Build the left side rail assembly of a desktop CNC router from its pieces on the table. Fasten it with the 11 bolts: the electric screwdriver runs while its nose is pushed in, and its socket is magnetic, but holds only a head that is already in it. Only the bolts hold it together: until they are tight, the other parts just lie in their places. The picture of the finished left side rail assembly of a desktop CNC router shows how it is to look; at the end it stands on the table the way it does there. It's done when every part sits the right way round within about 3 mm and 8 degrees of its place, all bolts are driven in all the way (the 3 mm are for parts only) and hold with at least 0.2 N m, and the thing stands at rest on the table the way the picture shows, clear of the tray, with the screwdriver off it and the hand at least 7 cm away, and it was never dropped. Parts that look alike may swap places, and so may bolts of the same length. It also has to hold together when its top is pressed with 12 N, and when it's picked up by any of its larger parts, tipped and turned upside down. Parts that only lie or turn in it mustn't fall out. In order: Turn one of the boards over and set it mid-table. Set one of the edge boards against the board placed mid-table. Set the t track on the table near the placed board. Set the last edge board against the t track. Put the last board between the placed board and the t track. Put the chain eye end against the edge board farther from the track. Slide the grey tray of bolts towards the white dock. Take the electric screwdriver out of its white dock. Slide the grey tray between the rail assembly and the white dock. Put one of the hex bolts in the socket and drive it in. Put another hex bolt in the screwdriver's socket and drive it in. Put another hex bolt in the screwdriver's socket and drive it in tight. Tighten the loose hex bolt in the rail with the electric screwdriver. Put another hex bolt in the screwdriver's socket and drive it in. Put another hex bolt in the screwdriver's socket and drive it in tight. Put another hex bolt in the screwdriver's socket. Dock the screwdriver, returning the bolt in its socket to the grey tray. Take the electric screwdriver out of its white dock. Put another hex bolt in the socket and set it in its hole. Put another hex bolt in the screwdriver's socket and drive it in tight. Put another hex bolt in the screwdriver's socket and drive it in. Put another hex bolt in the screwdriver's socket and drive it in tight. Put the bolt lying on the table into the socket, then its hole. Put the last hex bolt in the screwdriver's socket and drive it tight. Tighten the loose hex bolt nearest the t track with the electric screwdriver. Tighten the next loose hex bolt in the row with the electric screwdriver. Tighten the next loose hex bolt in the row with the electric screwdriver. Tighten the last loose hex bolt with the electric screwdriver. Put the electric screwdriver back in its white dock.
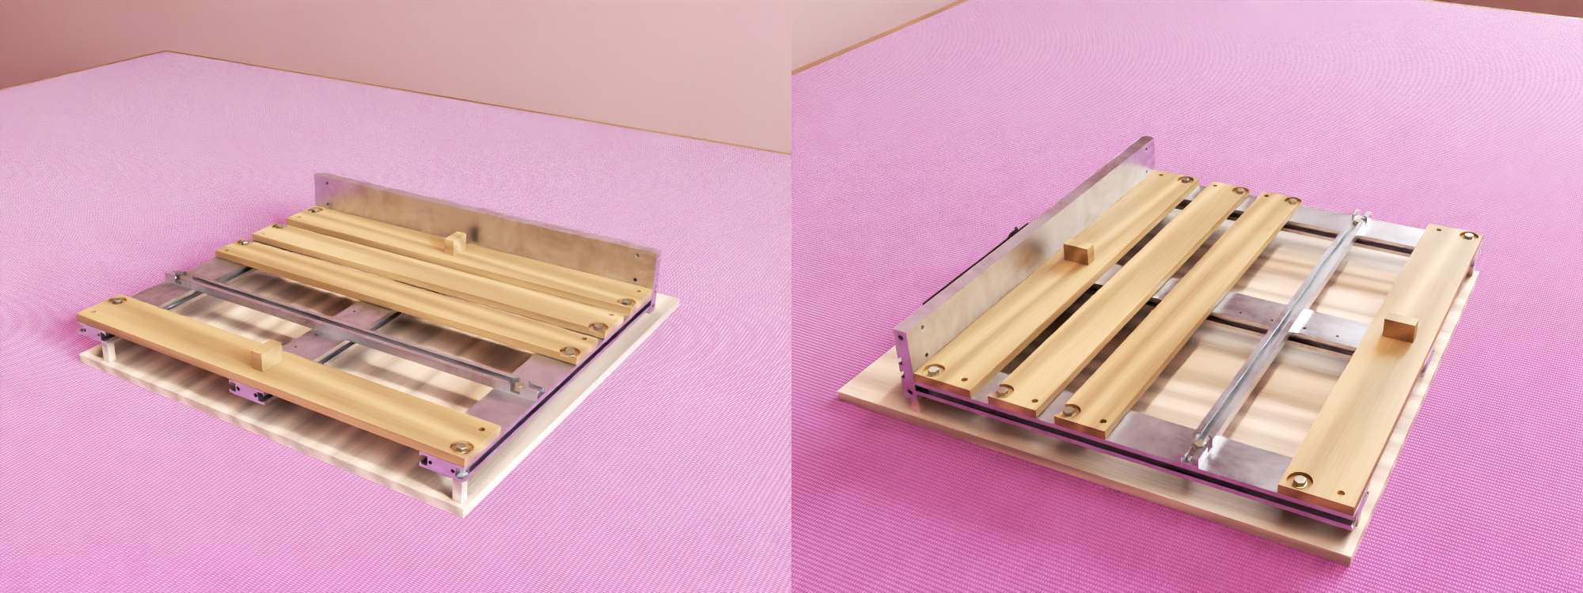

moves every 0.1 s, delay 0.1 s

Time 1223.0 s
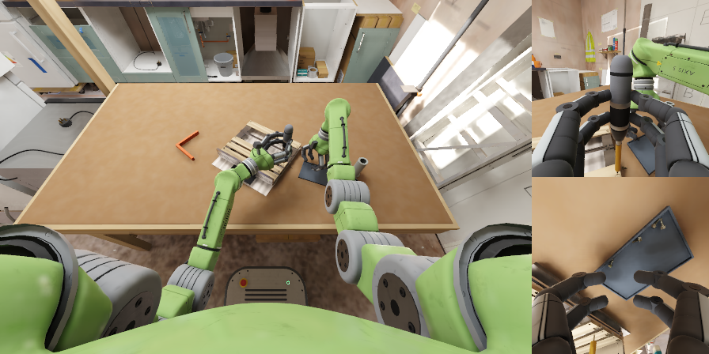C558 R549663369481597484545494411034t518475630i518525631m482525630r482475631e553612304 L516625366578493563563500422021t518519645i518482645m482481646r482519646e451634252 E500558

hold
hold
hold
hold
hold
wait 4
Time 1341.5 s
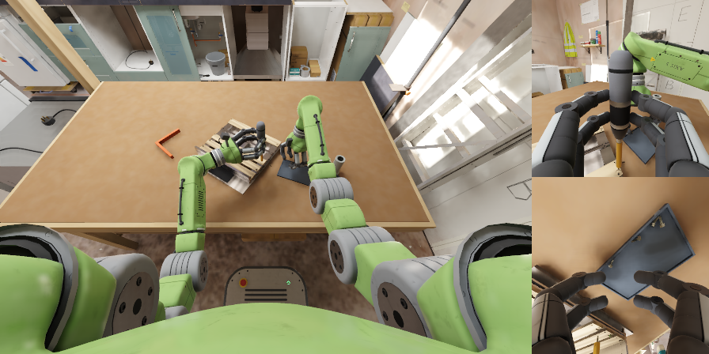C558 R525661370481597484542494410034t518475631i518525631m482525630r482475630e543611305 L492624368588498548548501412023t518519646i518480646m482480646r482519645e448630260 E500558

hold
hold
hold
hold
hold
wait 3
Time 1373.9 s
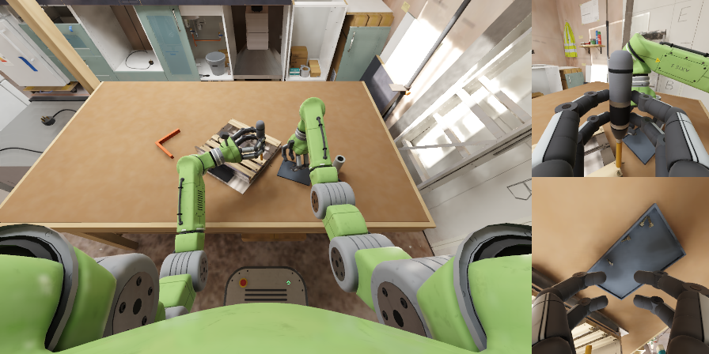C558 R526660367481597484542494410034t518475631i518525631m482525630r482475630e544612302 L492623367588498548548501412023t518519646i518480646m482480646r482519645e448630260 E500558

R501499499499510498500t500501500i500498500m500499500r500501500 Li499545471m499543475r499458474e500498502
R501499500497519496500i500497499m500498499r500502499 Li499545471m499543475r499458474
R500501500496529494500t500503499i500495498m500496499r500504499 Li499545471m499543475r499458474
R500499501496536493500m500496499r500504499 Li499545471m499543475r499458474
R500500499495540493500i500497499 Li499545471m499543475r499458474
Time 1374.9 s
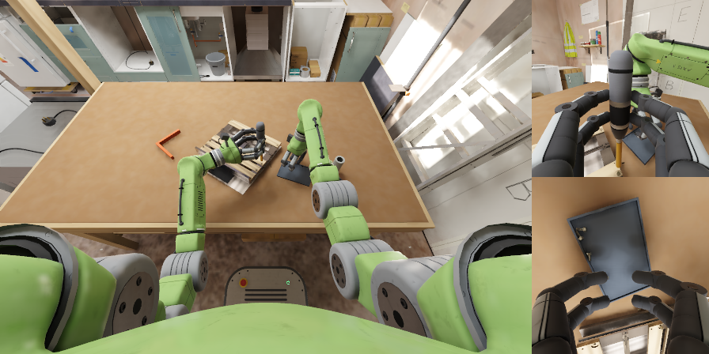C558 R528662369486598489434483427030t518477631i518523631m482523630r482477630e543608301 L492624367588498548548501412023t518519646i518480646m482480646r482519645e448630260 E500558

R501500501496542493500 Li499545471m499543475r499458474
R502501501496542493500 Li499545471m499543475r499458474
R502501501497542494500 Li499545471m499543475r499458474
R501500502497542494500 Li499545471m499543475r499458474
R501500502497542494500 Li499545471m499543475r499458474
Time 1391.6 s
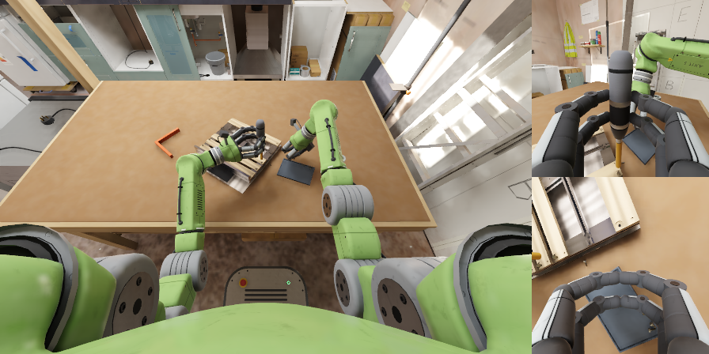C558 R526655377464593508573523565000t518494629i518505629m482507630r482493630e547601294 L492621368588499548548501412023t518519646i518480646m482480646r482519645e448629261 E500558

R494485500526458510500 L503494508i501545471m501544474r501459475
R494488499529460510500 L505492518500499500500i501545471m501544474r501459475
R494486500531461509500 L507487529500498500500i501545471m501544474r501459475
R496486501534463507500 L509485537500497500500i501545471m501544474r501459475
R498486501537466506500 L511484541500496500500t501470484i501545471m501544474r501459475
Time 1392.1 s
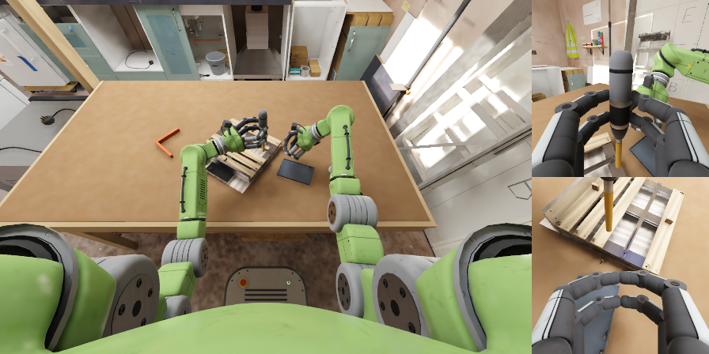C558 R522648378440578516504483598000t518494629i518505629m482507630r482493630e552608291 L495618378587498549549501413023t518519646i518480646m482480646r482519645e448627268 E500558

R500486499540468505500 L514481538500496501500i501545471m501544474r501459475
R502484498542470504500 L517478532500496501500i501545471m501544474r501459475
R502487497532479503500 L513482520i501545471m501544474r501459475
R501494498515491502500 L506491508501498500500i501545471m501544474r501459475
R500498499 Li501545471m501544474r501459475
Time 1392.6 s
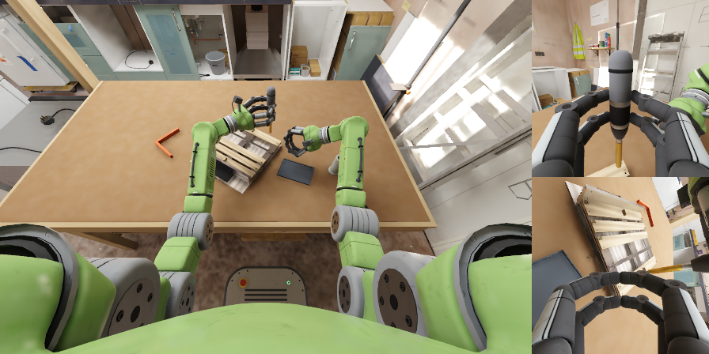C558 R521641379424559528466428560000t518494629i518505629m482507630r482493630e555616286 L501609394584499554554501416023t518519646i518480646m482480646r482519645e450621284 E500558

Li501545471m501544474r501459475
Li501545471m501544474r501459475
Li501545471m501544474r501459475
Li501545471m501544474r501459475
R501496499512494500500 L509488500500499500500i501545471m501544474r501459475
R503491498530486500500 L523473503500498500500i501545471m501544474r501459475
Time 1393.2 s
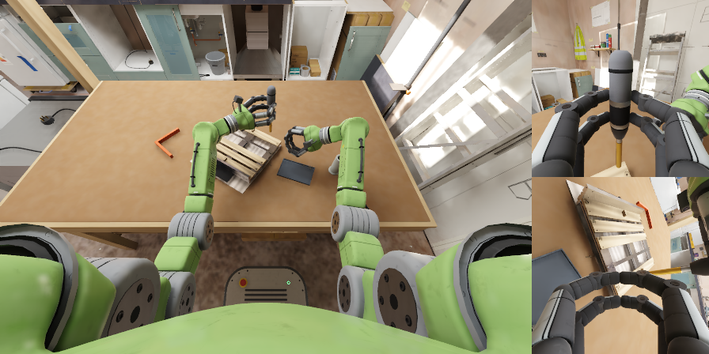C558 R522640379424559528466427559000t518494629i518505629m482507630r482493630e556616286 L502609395584498554554502416023t518519646i518480646m482480646r482519645e450621284 E500558

R505487497542482500500 L533463504500497500500i501545471m501544474r501459475
R507485497544484499500 L535463502500497500500i501545471m501544474r501459475
R508486497544487498500 L534465496500497500500i501545471m501544474r501459475
R508487496543489497500 L532467491500496500500i501545471m501544474r501459475
R509488495543491496500 L527471482500496500500i501545471m501544474r501459475
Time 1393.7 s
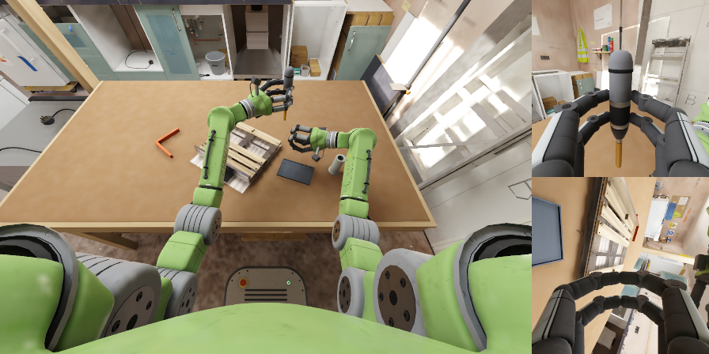C558 R524633379416536540456411488000t518494629i518505629m482507630r482493630e558623280 L517593396581499558558501419023t518519646i518480646m482480646r482519645e456615287 E500558

R510488495544494495500 L521475472500497500500i501545471m501544474r501459475
R511488494544497495500 L519479464501497500500i501545471m501544474r501459475
R512488493544499494500 L520481458501497500500i501545471m501544474r501459475
R513488492542501493500 L518486460500498499500i501545471m501544474r501459475
R514489492539502493500 L514491467500498499500i501545471m501544474r501459475
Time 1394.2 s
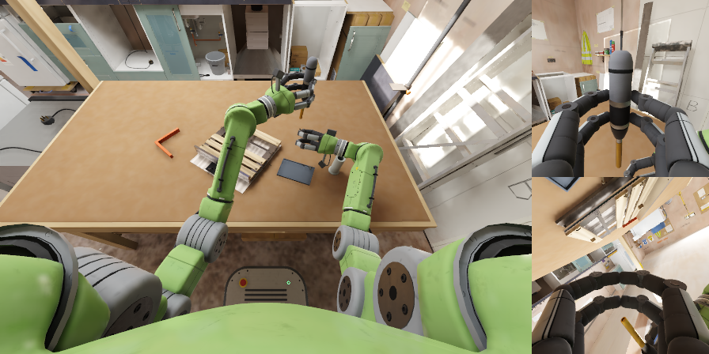C558 R530625377414507550453454425000t518494629i518505629m482507630r482493630e559630274 L530581381577499564564502423023t518519646i518480646m482480646r482519645e461614276 E500558

R511492494531503495500 L508497478i501545471m501544474r501459475
R506495496521503496500 L504500489i501545471m501544474r501459475
R502497497511502498500 L501501496i501545471m501544474r501459475
Li501545471m501544474r501459475
R499499498501500500500 Li501545471m501544474r501459475
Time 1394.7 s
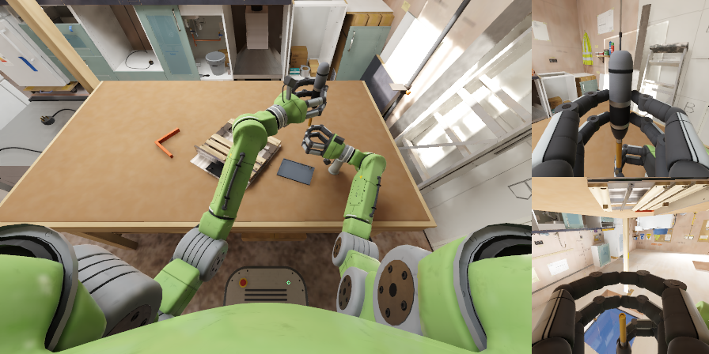C558 R535621374416490553447499415000t518494629i518505629m482507630r482494630e559633271 L534579371576499565565501424023t518519646i518480646m482480646r482519645e461615269 E500558

Li501545471m501544474r501459475
Li501545471m501544474r501459475
Li501545471m501544474r501459475
Li501545471m501544474r501459475
Li501545471m501544474r501459475
Li501545471m501544474r501459475
Li501545471m501544474r501459475
Li501545471m501544474r501459475
Li501545471m501544474r501459475
Li501545471m501544474r501459475
Li501545471m501544474r501459475
Li501545471m501544474r501459475
Li501545471m501544474r501459475
Li501545471m501544474r501459475
Li501545471m501544474r501459475
Li501545471m501544474r501459475
Li501545471m501544474r501459475
Li501545471m501544474r501459475
Li501545471m501544474r501459476
Li501545471m501544474r501459476
Li501545471m501544474r501459475
Li501545471m501544474r501459475
Li501545471m501544474r501459476
Li501545471m501544474r501459476
L499499499i501545471m501544474r501459476
L499502499i501545471m501544474r501459476
L498504500i501545471m501544474r501459476
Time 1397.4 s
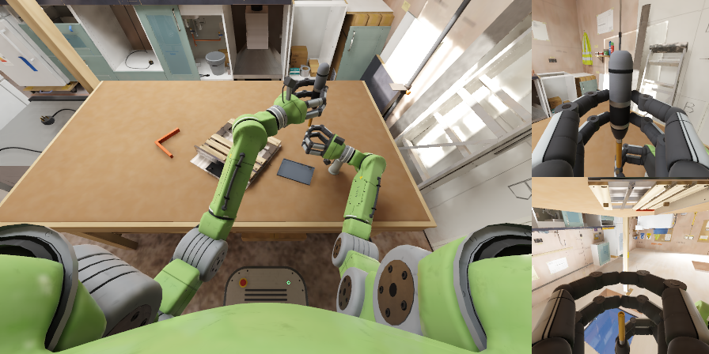C558 R535621374416489553447499415000t518494629i518505629m482507630r482494630e559633271 L534580371576499565565501424023t518519646i518480646m482480646r482519645e461615269 E500558

L498506500i501545471m501544474r501459476
L499505499i501545471m501544474r501459476
L499505499i501545471m501544474r501459476
L499504499i501545471m501544474r501459476
L499505499t499470485i501545471m501544474r501459476
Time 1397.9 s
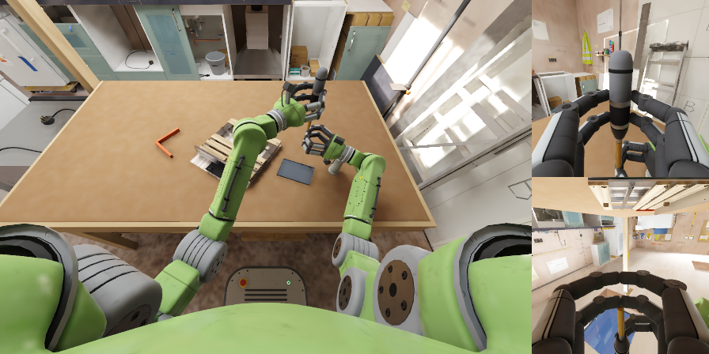C558 R535621374416489553447499415000t518494629i518505629m482507630r482493630e559633271 L534583371576499565565501424023t518519646i518480646m482480646r482519645e460616268 E500558

L499506498i501545471m501544474r501459476
L499507499i501545471m501544474r501459476
L500507499i501545471m501544474r501459476
Li501545471m501544474r501459476
L500504499i501545471m501544474r501459476
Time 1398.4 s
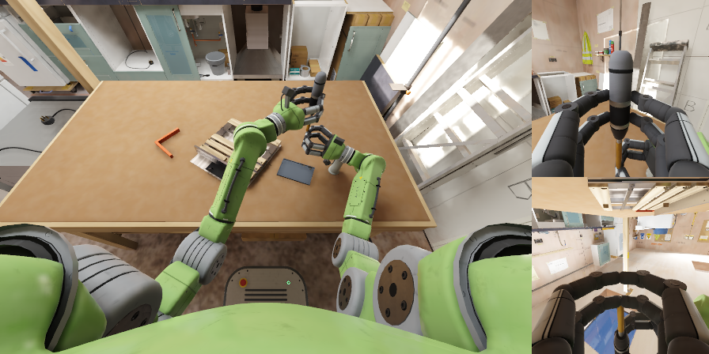C558 R535621374416490553447499415000t518494629i518505629m482507630r482493630e559633271 L534586371576498565565501424023t518519646i518480646m482480646r482519645e460617268 E500558

Li501545471m501544474r501459476
Li501545471m501544474r501459476
Li501545471m501544474r501459476
L499503498i501545471m501544474r501459476
Li501545471m501544474r501459476
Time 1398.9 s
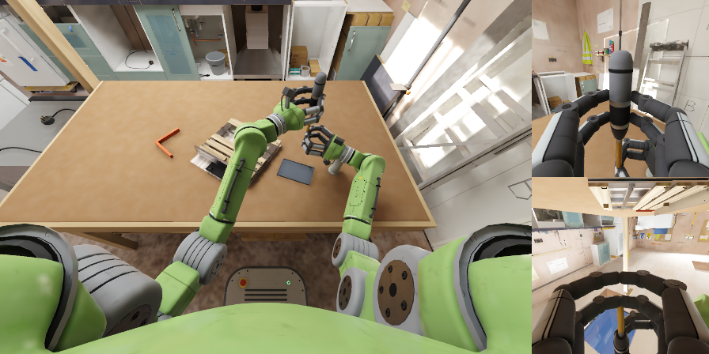C558 R535621374416489553447499415000t518494629i518505629m482507630r482493630e559633271 L534586371576498565565501424023t518519646i518480646m482480646r482519645e460617267 E500558

Li501545471m501544474r501459476
L500503499i501545471m501544474r501459476
Li501545471m501544474r501459476
L500502500i501545471m501544474r501459476
L499502500i501545471m501544474r501459476
L499501499i501545471m501544474r501459476
L498500499i501545471m501544474
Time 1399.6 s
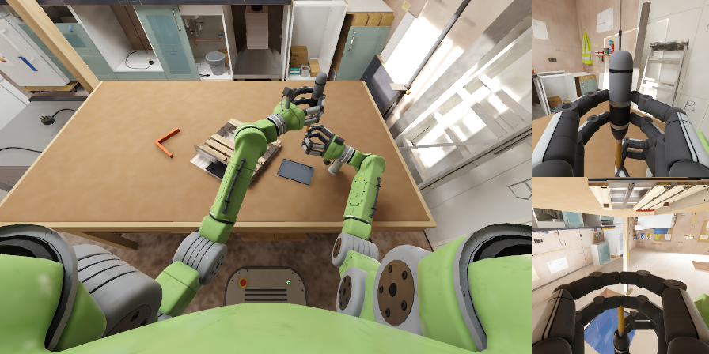C558 R535621374416489553447499415000t518494629i518505629m482507630r482493630e559633271 L534586371576498565565501424023t518519646i518480646m482480646r482519645e460617268 E500558

L498498499i501545471m501544474
L499497499i501545471m501544474
Li501545471m501544474
L499498498m501544474
R500500499
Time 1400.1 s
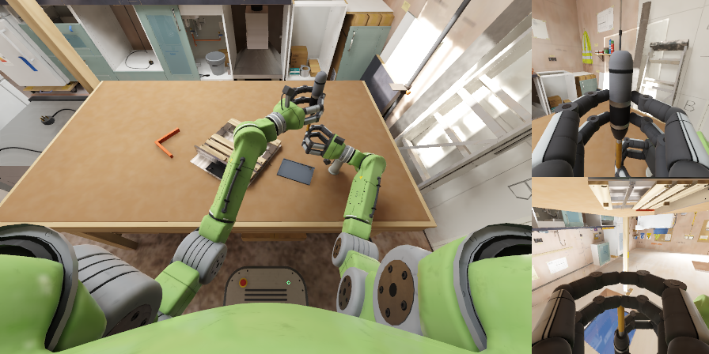C558 R535620374416489553447499415000t518494629i518505629m482507630r482493630e559633271 L534585371576499565565501424023t518519646i518480646m482480646r482519645e460617268 E500558

hold
L499498499
hold
Rt500505497i500492495m500490494r500510494
Rt500503498i500493496m500492495r500508495
Ri500495497m500493496r500507496
R499501498t500502499i500496498m500494497r500506497
R499504499t500502499m500495497r500505497
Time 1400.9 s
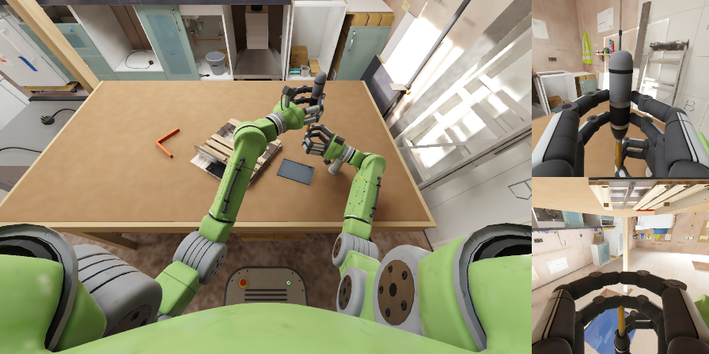C558 R535621374416489553447499415000t518494629i518505629m482507630r482493630e559633271 L534585371576499565565501424023t518519646i518480646m482480646r482519645e460617268 E500558

R499507499i500497498r500504497 Lt501470485
R500509500t500501499i500497498m500496497
R500512500t500502499i500496498m500496498r500504498
R500514500
R499509499i500497499
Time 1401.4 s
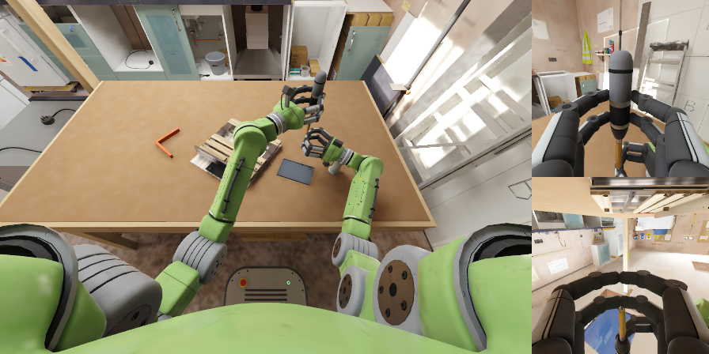C558 R535625375416489553447499415000t518493630i518506629m482506629r482494629e559634271 L534585371576499565565501424023t518519646i518480646m482480646r482519645e460617268 E500558

R499502499
hold
hold
Rt500502499
hold
hold
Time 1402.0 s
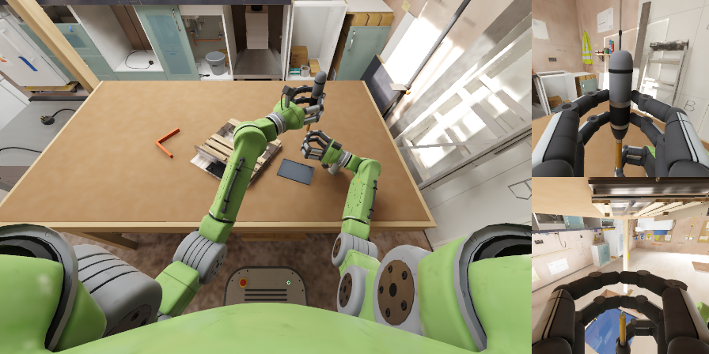C558 R535628375416489553447499415000t518493630i518506630m482506630r482494630e559634271 L534585371576499565565501424023t518519646i518480646m482480646r482519645e460617268 E500558

hold
hold
hold
hold
hold
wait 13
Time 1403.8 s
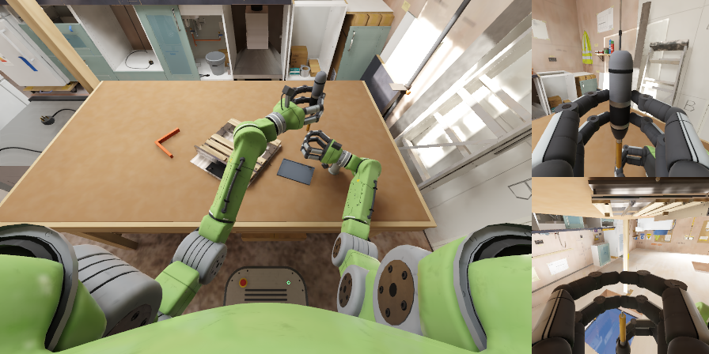C558 R535628375416489553447499415000t518493630i518506630m482506630r482494630e559634271 L534585371576499565565501424023t518519646i518480646m482480646r482519645e460617268 E500558

hold
hold
hold
hold
hold
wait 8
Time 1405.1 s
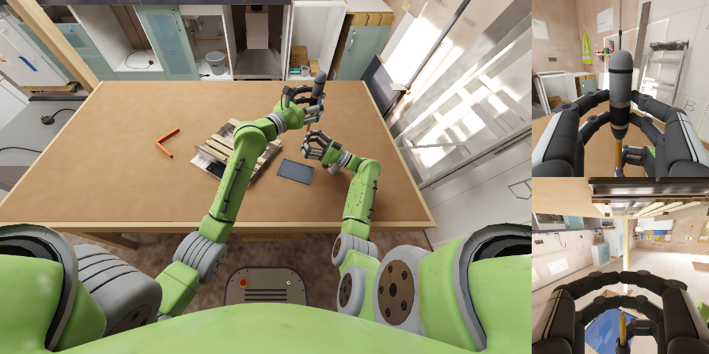C558 R535628375416489553447499415000t518493630i518506630m482506630r482494630e559634271 L534585371576499565565501424023t518519646i518480646m482480646r482519645e460617268 E500558

hold
Lt500470484
hold
R500499498
R502499497 L494500500
R506500495 L487502503500499500500
R508501491 L477506507
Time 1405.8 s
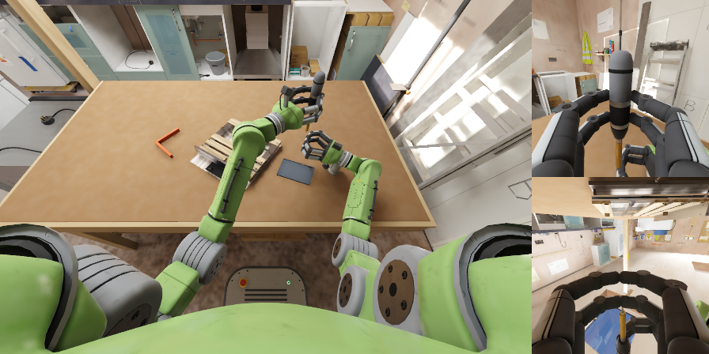C558 R536628374416489553447499415000t518493630i518506630m482506630r482494630e559634271 L533586372576499565565501424023t518519646i518480646m482480646r482519645e459617268 E500558

R509502487 L468508511500499500500
R505504486497500497500t500498500i500501499m500502499r500498499 L461511514500498500500
R499507488492500494500t500489502i500511501m500511501r500489501 L458513515
R494509491487500489500t500483501i500518501m500518501r500482501 L457514516500498500500
R492509495482502486500t500485500i500517501m500517501r500483501 L456513517501498500500
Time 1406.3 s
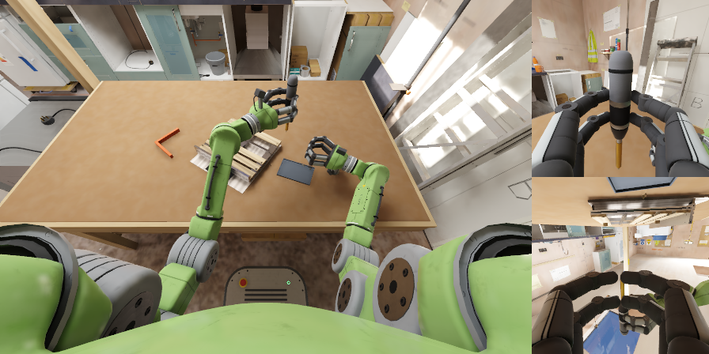C558 R539631368416499554446496416008t518487631i518511630m482511630r482489630e559635267 L514592379574499567567501426023t518519646i518480646m482480646r482519645e455620268 E500558

R494509498479503484500 L456513517501498500500
R497509500478504482500t500497500m500505500r500495500 L457514517500497500500
R499508501478505481500t500499500 L457514517
R498508501478506481500 L456515517500498500500
R496508500478508481500 L455513517500498500500m500544473
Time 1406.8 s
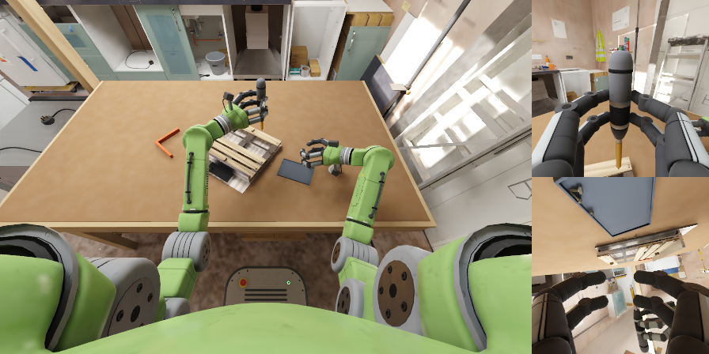C558 R537638369427546551437482425034t518475631i518525631m482525630r482475630e557632268 L491600389572499569569502428023t518519646i518480646m482480646r482519645e449622272 E500558

R495508500479509481500 L455512517500498500500
R495510501480509481500 L455514515500497500500
R496514504480510480500 L455517514
R498518507481510480500 L456516515500498500500
R500521509482510480500 L456513517500498500500
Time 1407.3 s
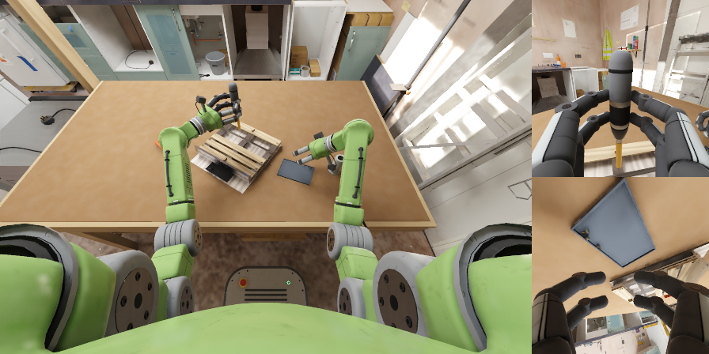C558 R536647370458584535418482445034t518475631i518525631m482525630r482475630e554625277 L466609398570498572572502430023t518519646i518480646m482480646r482519645e442622279 E500558

R500522509486509483500 L456513517500497500500
R500520507490508486500 L456514516
R501515504494505491500 L459515514500498500500
R501508501497502496500 L463514512500498500500
R501504499 L473514509
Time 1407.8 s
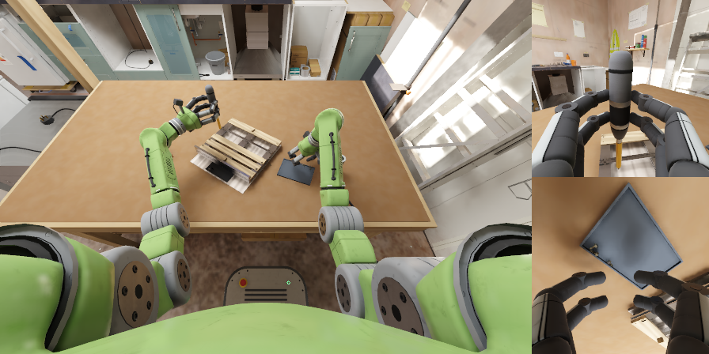C558 R537658373484597520409493460034t518475631i518525631m482525630r482475630e549619287 L443617407567498574574502433023t518519646i518480646m482480646r482519645e433619288 E500558

L484513506500498501500
L492510502
L498506500
hold
hold
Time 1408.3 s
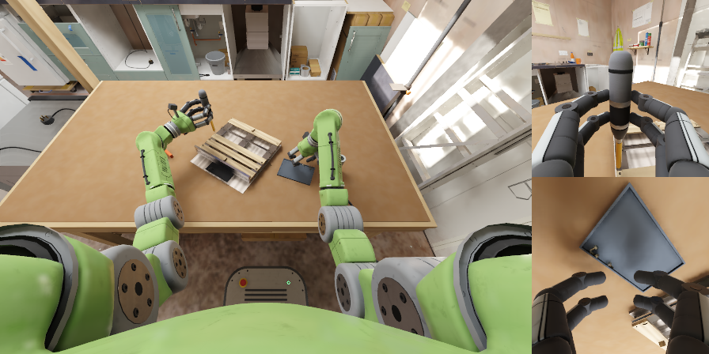C558 R538659373485597520409494460034t518475631i518525631m482525630r482475630e548619288 L436623410566498575575502434023t518519646i518480646m482480646r482519645e428617292 E500558

hold
L501499498
hold
hold
hold
hold
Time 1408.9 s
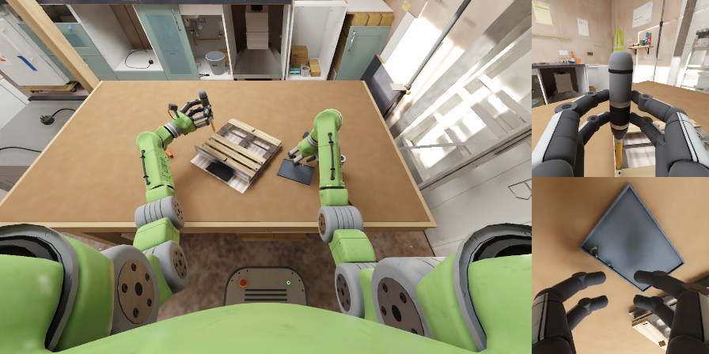C558 R537659373484597520409494460034t518475631i518525631m482525630r482475630e548619288 L436623410566498575575502434023t518519646i518480646m482480646r482519645e429618292 E500558

hold
hold
hold
hold
hold
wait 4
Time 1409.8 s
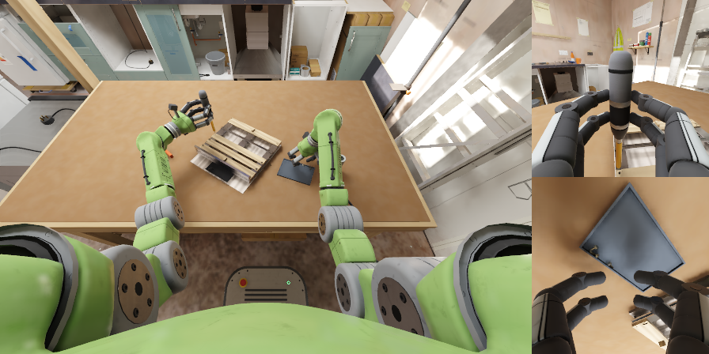C558 R537659373484597520409493460034t518475631i518525631m482525630r482475630e548619288 L436624410566498575575502434023t518519646i518480646m482480646r482519645e429618292 E500558

hold
hold
hold
hold
hold
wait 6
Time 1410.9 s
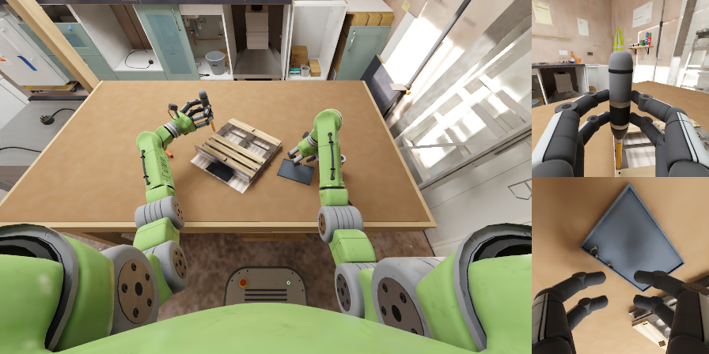C558 R537659373484597520409493460034t518475631i518525631m482525630r482475630e548619288 L436624410566498575575502434023t518519646i518480646m482480646r482519645e429618292 E500558

hold
hold
hold
hold
hold
hold
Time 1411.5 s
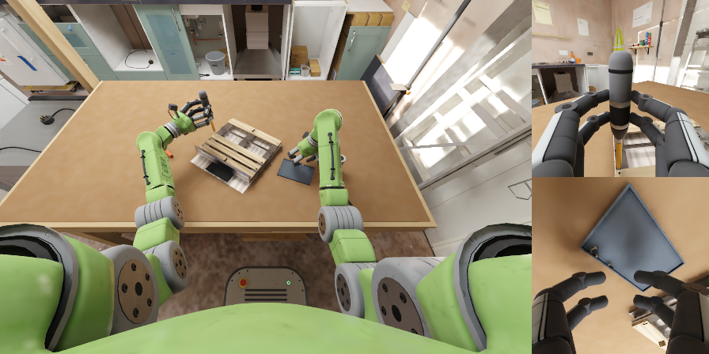C558 R537659373484597520409493460034t518475631i518525631m482525630r482475630e548619288 L436624410566498575575502434023t518519646i518480646m482480646r482519645e429618292 E500558

hold
hold
hold
hold
hold
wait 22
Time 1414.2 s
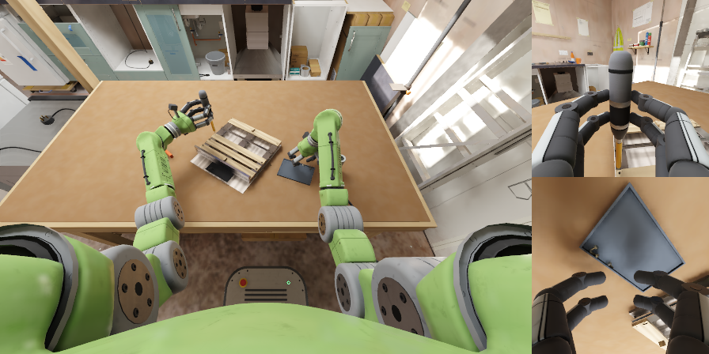C558 R537659373484597520409493460034t518475631i518525631m482525630r482475630e548619288 L436624410566498575575502434023t518519646i518480646m482480646r482519645e429618292 E500558

hold
hold
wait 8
R501500499
R501504499500500499500 L501499498
R501508499 L501501498
